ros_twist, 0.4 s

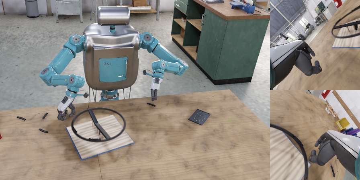R 575 -333 128, -4 13 -99, 43 -89 -13, 7, tips 17 31 105, 18 64 107, 7 43 71. L 547 169 173, 24 -9 -97, -91 33 -26, 11, tips 18 -28 107, 17 -65 108, 6 -44 74. Base. Camera 1862 -316 1093, -82 23 -52, 24 97 5

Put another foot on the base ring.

right_twist: {linear: {x: -0.074, y: -0.035, z: 0.005}, angular: {x: 0.17, y: 0.48, z: 0.49}}
right_gripper: {position: 0.011}
right_thumb: {thumb_x: 0.000, thumb_y: 0.000, thumb_z: 0.000}
right_index: {index_x: 0.000, index_y: 0.000, index_z: 0.000}
right_middle: {middle_x: 0.000, middle_y: 0.000, middle_z: 0.000}
left_twist: {linear: {x: 0.000, y: 0.000, z: 0.000}, angular: {x: 0.00, y: 0.00, z: 0.00}}
left_gripper: {position: 0.011}
left_thumb: {thumb_x: 0.000, thumb_y: 0.000, thumb_z: 0.000}
left_index: {index_x: 0.000, index_y: 0.000, index_z: 0.000}
left_middle: {middle_x: 0.000, middle_y: 0.000, middle_z: 0.000}
cmd_vel: {linear: {x: 0.000, y: 0.000}, angular: {z: 0.000}}
